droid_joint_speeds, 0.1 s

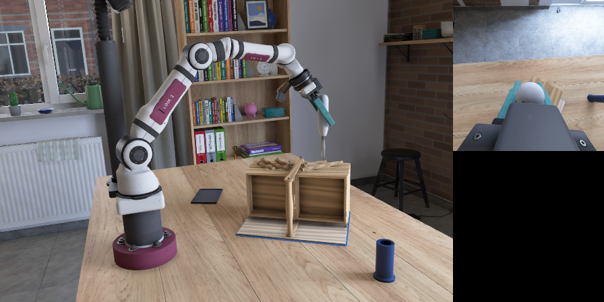R joints -12 34 65 -31 59 12, 596 74 304, 54 -10 -84, -17 -98 0, 33. Camera -18 -1036 523, 24 94 -23, 96 -26 -6

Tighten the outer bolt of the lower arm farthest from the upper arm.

[0.01, 0.01, 0.02, 0.01, -0.04, 0.01, 0.99]
